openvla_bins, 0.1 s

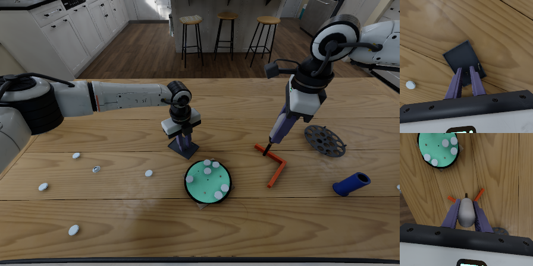R 233 3 463, 0 64 77, 33 -72 61, 33. L -62 55 635, 0 64 77, 83 -43 36, 20. Base. Head 0 50. Camera 543, 0 -64 -77

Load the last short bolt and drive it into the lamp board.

128 128 128 128 128 128 0 131 129 123 128 128 128 48 128 128 128 128 128
